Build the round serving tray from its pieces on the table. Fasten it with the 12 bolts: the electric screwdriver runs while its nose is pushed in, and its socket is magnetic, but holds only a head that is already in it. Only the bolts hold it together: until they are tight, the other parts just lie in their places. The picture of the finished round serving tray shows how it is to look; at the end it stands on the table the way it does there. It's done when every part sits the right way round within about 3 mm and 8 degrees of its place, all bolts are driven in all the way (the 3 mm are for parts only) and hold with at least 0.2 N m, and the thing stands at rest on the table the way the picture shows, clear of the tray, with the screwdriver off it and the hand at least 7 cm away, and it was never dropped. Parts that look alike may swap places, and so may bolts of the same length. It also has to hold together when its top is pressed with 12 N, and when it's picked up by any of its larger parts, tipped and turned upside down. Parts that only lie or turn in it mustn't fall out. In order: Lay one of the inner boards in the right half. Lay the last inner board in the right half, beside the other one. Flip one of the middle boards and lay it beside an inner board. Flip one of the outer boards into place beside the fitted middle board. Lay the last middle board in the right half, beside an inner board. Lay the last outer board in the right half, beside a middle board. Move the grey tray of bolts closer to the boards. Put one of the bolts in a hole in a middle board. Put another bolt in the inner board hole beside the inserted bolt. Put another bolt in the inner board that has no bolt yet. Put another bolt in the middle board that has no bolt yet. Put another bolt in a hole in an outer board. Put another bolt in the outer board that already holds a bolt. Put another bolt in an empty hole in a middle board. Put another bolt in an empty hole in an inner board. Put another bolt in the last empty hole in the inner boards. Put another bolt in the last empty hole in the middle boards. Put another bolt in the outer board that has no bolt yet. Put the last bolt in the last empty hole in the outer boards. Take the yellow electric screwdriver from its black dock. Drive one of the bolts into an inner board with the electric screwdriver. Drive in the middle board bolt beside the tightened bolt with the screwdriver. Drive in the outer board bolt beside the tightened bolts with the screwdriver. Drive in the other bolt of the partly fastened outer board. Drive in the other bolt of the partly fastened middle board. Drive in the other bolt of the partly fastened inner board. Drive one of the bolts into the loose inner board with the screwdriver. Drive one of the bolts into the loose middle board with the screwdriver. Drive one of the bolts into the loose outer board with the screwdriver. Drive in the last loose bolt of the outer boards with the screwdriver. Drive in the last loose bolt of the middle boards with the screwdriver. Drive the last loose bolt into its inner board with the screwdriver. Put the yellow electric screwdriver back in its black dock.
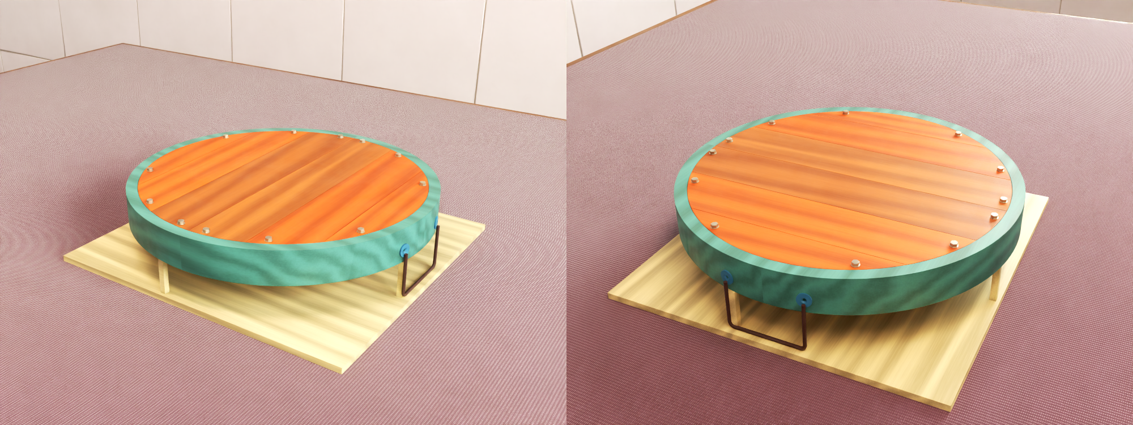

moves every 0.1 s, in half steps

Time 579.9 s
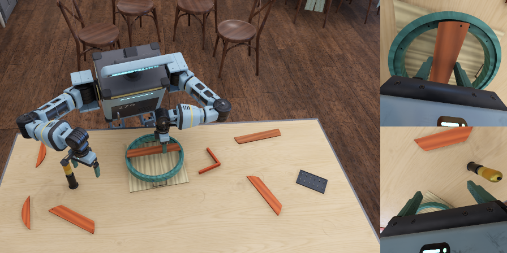C546 R390817484500600500409500542110e325783521 L471855551499600492522493403052e545806577

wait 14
L498502501
L498504501
L500506500
L500508500
L501508502
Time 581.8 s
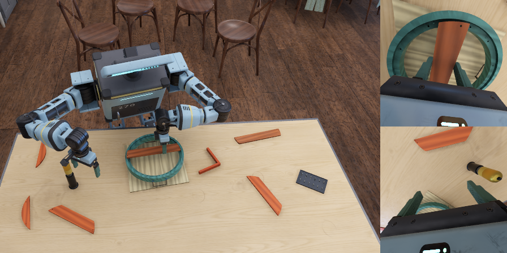C546 R390817484500600500409500542110e325783521 L471856551499600492522493403052e545806577

hold
L502500501
L502500501
L505500503
L503500503502500499500
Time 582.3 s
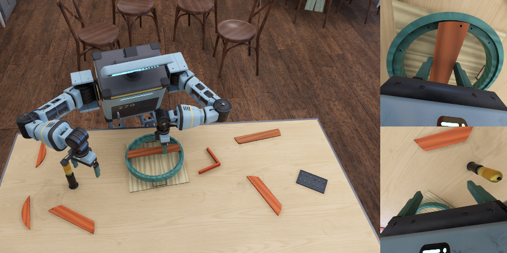C546 R390817484500600500409500542110e325783521 L472856552499600492522493403052e546807577

L501500502506500500500
L500502500506500500500
L500502500506500500500
L500502500506500500500
L498504501504500501500
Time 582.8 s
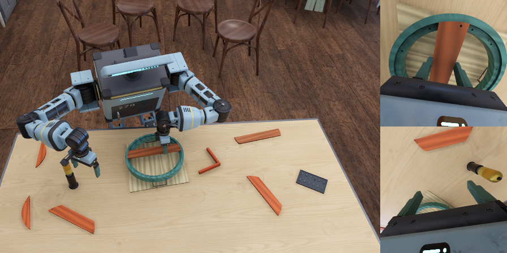C546 R390817484500600500409500542110e325783521 L472857552499600498522498402052e545807577

L498504501504500501500
L498504501
hold
L498504501
hold
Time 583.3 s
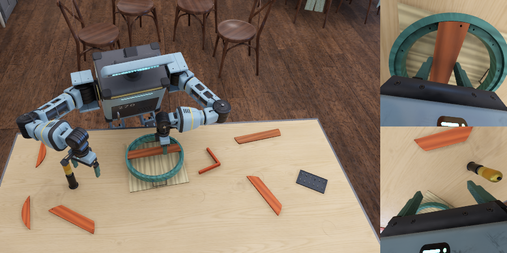C546 R391817484500600500409500542110e325783521 L472858552499600500522500402052e545808577

L498502501
hold
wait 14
L498502501499500498514
L498502501499500498509
hold
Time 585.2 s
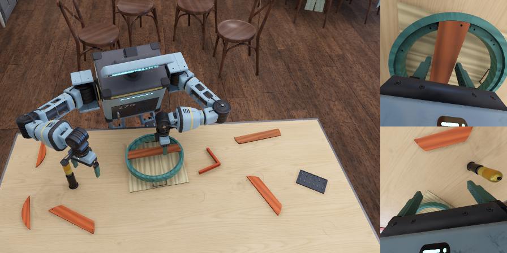C546 R390817484500600500409500542110e325783521 L471858552499600499522500402061e545808576

hold
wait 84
L502498499
L509478504
L523458508e521468515
L552460514
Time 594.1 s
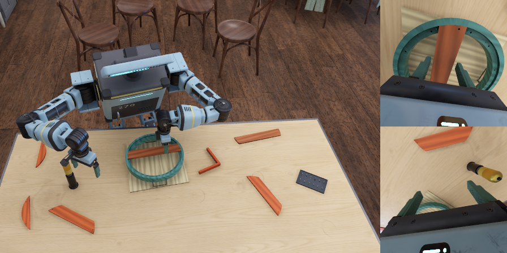C546 R390817484500600500409500542110e325782521 L474853553500600499522499402061e547804578

L579470523500500500508
L592480530
L594486531502498499500
L594490531
L596492529
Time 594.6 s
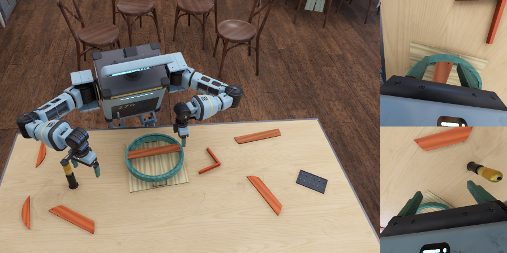C546 R390817484500600500409500542110e325782521 L498848561499600500523500403069e563800602

L596494531
L596492531500498500500
L594492531
L592490530
L594492529
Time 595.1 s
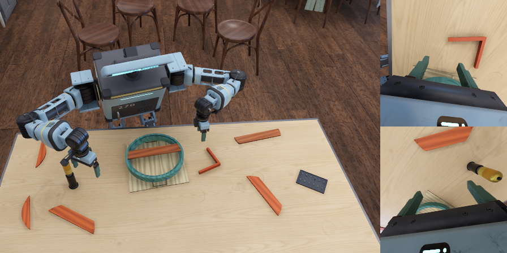C546 R390817484500600500409500542110e325782521 L524846569499600500524500403069e570797631

L594492529
L596496531499498498500
L598498530
L598498530
L596498531502498499500
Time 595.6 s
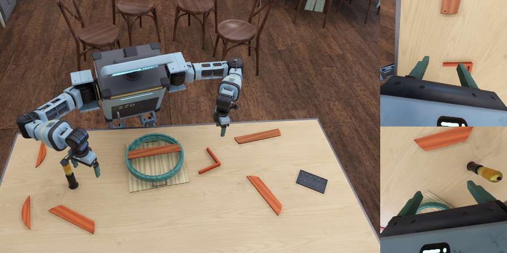C546 R390817484500600500409500542110e325782521 L551844578499600500525500403069e568793653

L596498531
L596498529
L596498531
L594496531e492502523
L594496531499498498500
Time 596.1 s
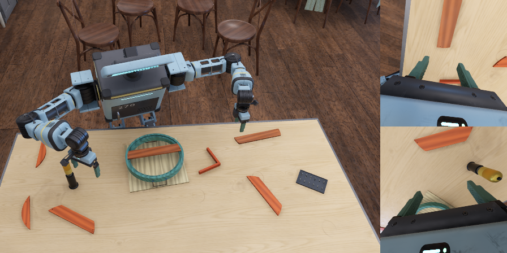C546 R390817484500600500409500542110e325783521 L577844586499600500525501403069e566792662

L594496531
L596496529
L595500527
L590502524
L581502522501498498500
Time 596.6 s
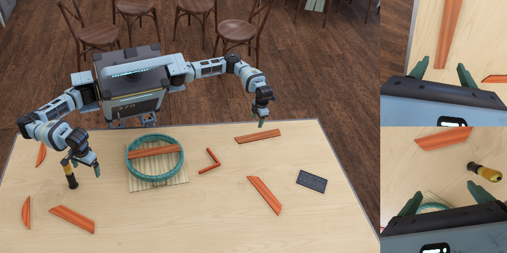C546 R390817484500600500409500542110e325783521 L603843594499600500526500403069e566792661

L570502519
L561502518
L552506516
L543510513
L529512508
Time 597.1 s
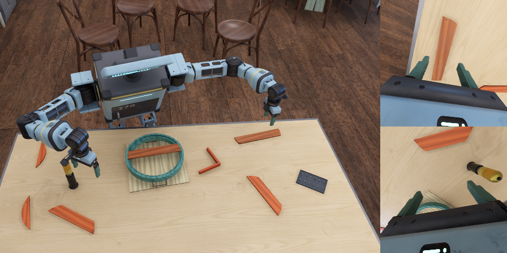C546 R390817484500600500409500542110e325783521 L619844599499600500527500404069e568794656

L516514506e501494496
L507510504
L502504501
hold
hold
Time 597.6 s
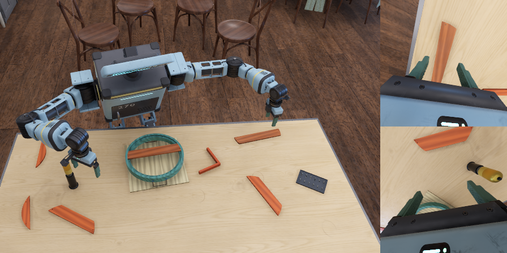C546 R390817484500600500409500542110e325782521 L622846600500600500527500404069e568793655

hold
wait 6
L500506500
L501524502
L499546502
L501564502
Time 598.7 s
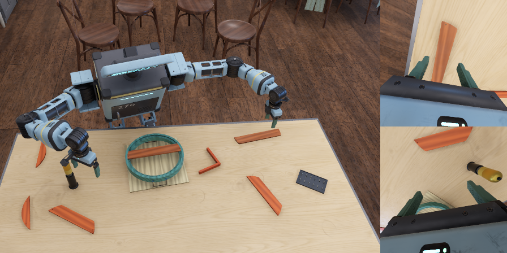C546 R390817484500600500409500542110e325782521 L621852600500600500527500404069e568794655

L501576502
L498572501498498501500
L499562498
L500552500
L500544500
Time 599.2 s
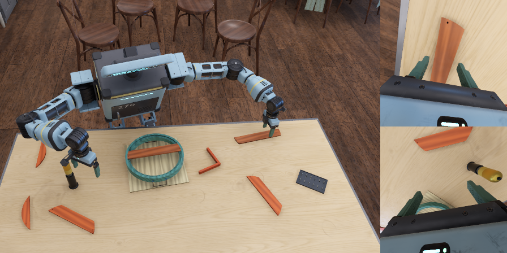C546 R390817484500600500409500542110e325782521 L621870600499600500528500404069e568797653

L502530499
L502520499
L500510500
hold
hold
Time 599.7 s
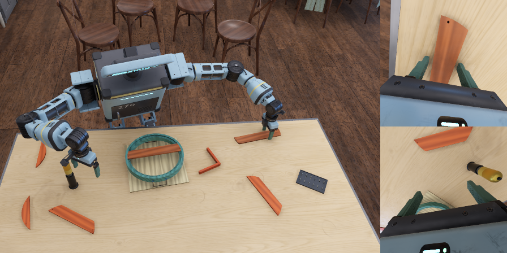C546 R390817484500600500409500542110e325782521 L622875600500600499528500404069e568798652

hold
hold
hold
hold
hold
hold
hold
L500500500500500500472
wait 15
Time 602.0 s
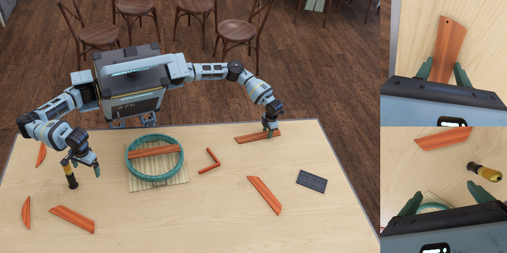C546 R390817484500600500409500542110e325782521 L622875600500600499528500404052e568798652

L500496500
L499472498
L497442497
L481420493
L463414486501502502500
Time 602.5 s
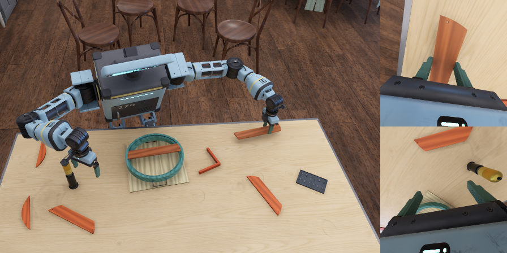C546 R391817484500600500409500542110e325782521 L619861599500600499528500404052e568795655

L441426477502502501500
L425442470
L415456464502502501500
L410468463
L409476464
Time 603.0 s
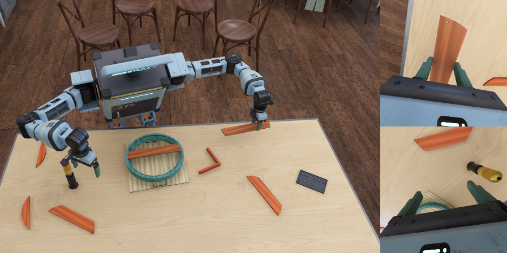C546 R390817484500600500409500542110e325782521 L597848590500600501526501403052e566791660

L406480462501500504500
L404486461
L405488460
L405492460501502502500
L401494460
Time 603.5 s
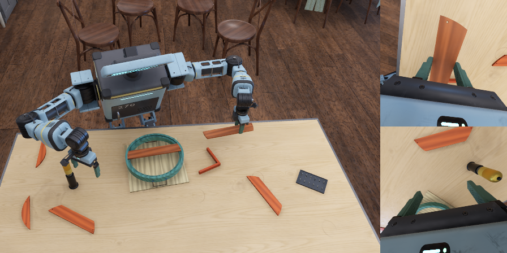C546 R390817484500600500409500542110e325782521 L571844580499600502525502403052e567792656

L399496460
L399496458501502504500e510514447
L401494458
L403496459e509516429
L404498461502500501500
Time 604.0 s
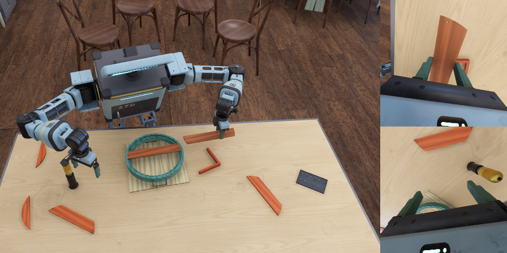C546 R390818484500600501409500542110e325782521 L544844569498600504525504403052e570797642

L399490458
L399492460
L400498462501502502500
L400500462
L402504462501502502500
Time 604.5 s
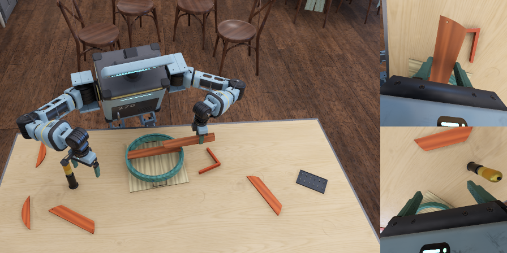C546 R390817484500600500409500542110e325783521 L516843558498600504524505403052e568802615

L404506461
L399506460501500502500e457510400
L404506461501500502500e455490409
L410508461501502502500
L417512465e449500425
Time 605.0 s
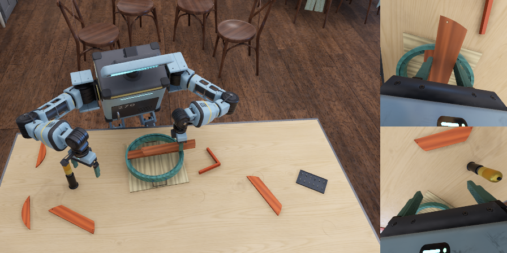C546 R390817484500600500409500542110e325782521 L490845547497600506523506403052e556804589

L423514470
L434514473501500502500
L445518476
L459526481
L471530487
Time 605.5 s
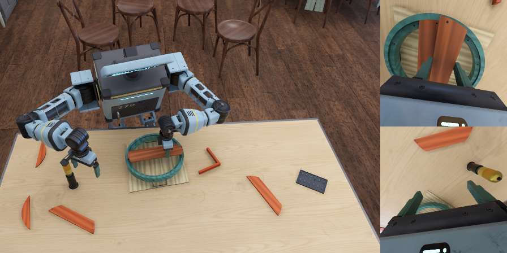C546 R390817484500600500409500542110e325782521 L475850541497600506523507403052e544807575

L486528494
L493522498
L498512501
hold
L500500500
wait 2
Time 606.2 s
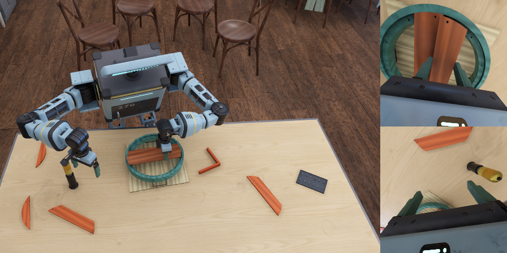C546 R390817484500600500409500542110e325782521 L474854540497600506523506403052e542809574

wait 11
L500500500500502500500
hold
L501502498
L501506498
L500508500
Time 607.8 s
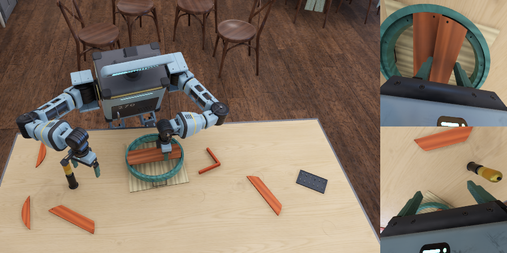C546 R390817484500600500409500542110e325782521 L474855540497600506522507403052e542810574

L500506500
L501504498
L503504497
L506502498
L507502496
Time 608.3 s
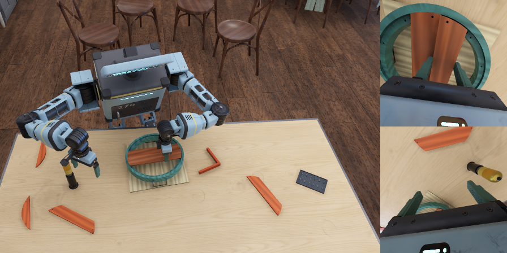C546 R390817484500600500409500542110e325782521 L474856539497600506522507403052e542810575

L505502496498500501500
L503502497496500499500
L504502499493500498500
L502502499493500498500
L502504499495500497500
